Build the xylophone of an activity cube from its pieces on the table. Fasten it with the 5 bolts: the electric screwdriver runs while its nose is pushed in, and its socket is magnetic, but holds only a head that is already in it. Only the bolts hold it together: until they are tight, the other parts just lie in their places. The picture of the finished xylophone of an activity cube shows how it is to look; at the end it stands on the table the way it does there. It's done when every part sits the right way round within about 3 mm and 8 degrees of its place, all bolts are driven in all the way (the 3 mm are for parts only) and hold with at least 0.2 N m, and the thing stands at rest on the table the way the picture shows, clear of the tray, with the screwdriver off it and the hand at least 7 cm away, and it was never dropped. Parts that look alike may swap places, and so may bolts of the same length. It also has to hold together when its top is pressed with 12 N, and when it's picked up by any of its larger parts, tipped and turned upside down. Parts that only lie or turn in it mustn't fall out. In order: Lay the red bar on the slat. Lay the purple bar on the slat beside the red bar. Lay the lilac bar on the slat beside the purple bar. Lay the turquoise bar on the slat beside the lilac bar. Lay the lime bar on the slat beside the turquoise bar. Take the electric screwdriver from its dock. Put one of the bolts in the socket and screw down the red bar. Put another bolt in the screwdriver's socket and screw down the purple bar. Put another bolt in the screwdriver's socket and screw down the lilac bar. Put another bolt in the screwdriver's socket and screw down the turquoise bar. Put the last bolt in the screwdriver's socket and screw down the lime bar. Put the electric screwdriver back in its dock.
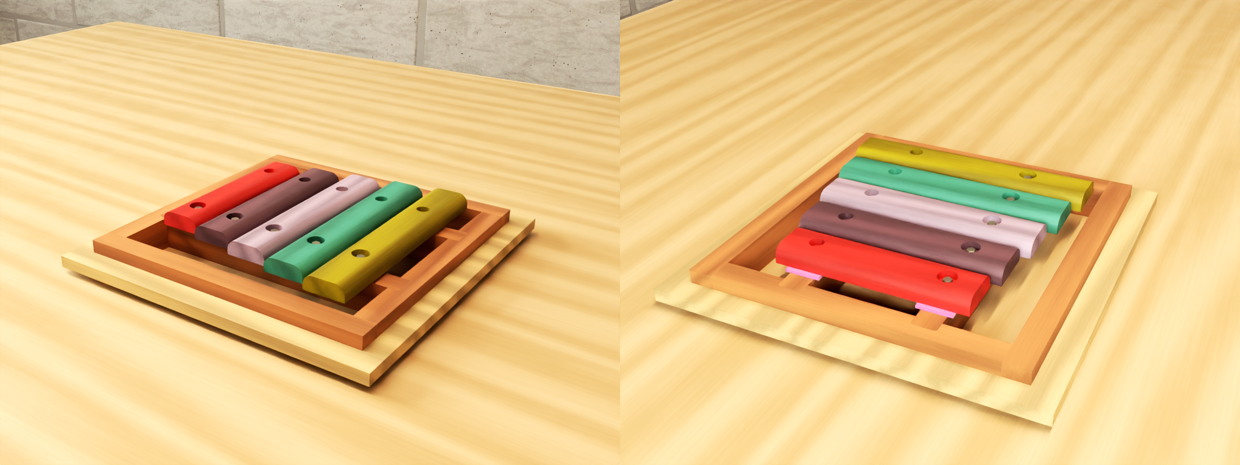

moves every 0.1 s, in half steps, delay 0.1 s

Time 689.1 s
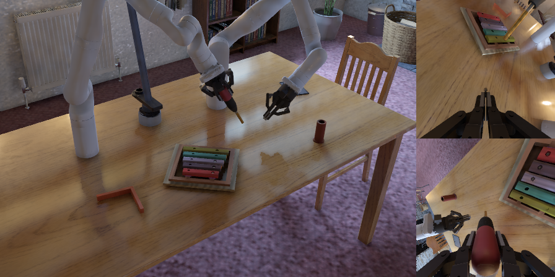C533 R520716649544587523414548482035e415610646 L563757681437569465427461556001e590637748

L463500455450542488500
L458500452454540490500
L451502450460532490500
L446504454472522493500
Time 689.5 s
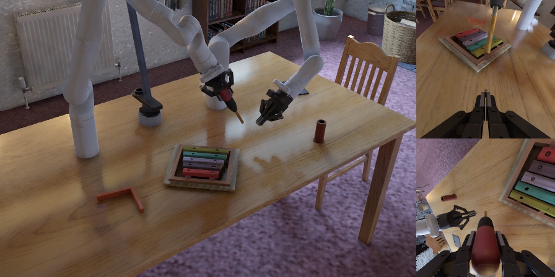C533 R520716649544587523414548482035e415610646 L554757671432563462446492584001e598646750

L452504467486510496500
L465502478496502498500
L477502489
L488500495
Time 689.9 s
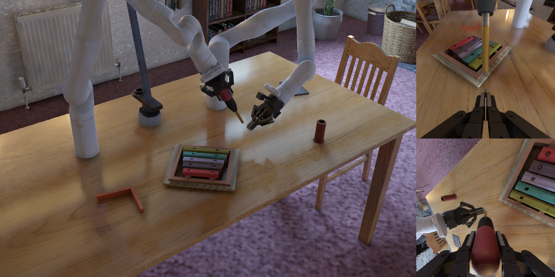C533 R520716649544587523414548482035e415610646 L545758664431561462453502588001e602651747

hold
L499500498
hold
L500500500
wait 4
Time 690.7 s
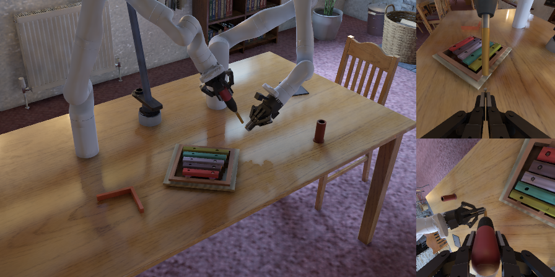C533 R520716649544587523414548482035e415610646 L544758664431561461452501588001e601651746

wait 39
R501500502
R505508503
R507514505
R507514505
R508512503
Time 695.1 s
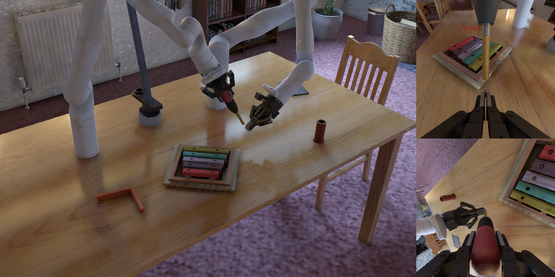C533 R521718650544587523414548482035e417610646 L544758664431561461452501588001e601651746

R508510503
R507508505
R504504502 L500498500
R501504502
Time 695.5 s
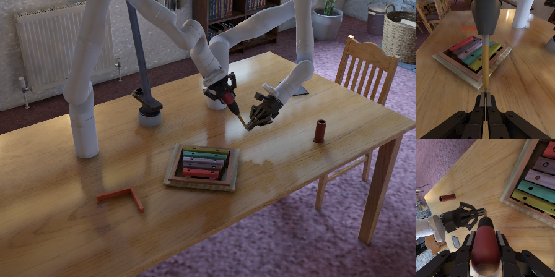C533 R522720651543587523414548482035e419611646 L544758664431561461452501588001e601651746

hold
R503500500
R503500500501502502500
R501502502500500500500
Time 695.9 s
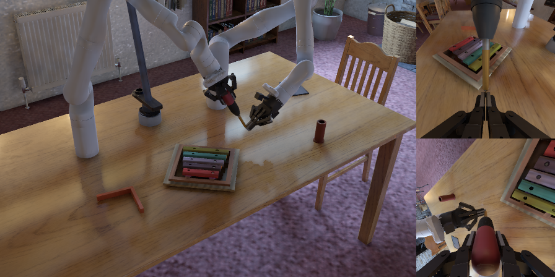C533 R523721651543587523414547483035e420611646 L544758664431561461452501588001e601651746

R500502500495490497500
R497500500495488497500
R500498500501504502500
R500498500510520505500
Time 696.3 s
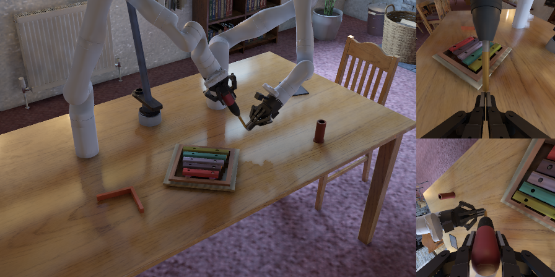C533 R523721651544587523415548480035e420611646 L544758663431561461452501588001e601651746

R500498500512526508500
R499500498510516505500
R500500500499496498500
R500500500492484497500
